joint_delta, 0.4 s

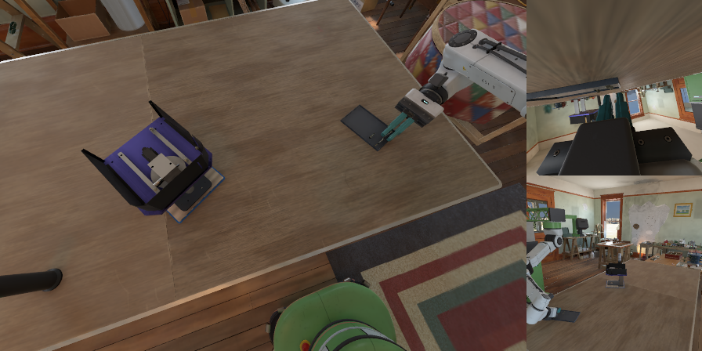R joints 77 70 -96 63 127 -108 61, 665 -278 34, -30 82 -48, -94 -34 0, 10. Torso joints 371. Base. Head -20 68. Camera 495 176 507, 34 -13 -93, -34 -94 0

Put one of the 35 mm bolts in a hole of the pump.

R491493501481492497489500 B500500500 E499500
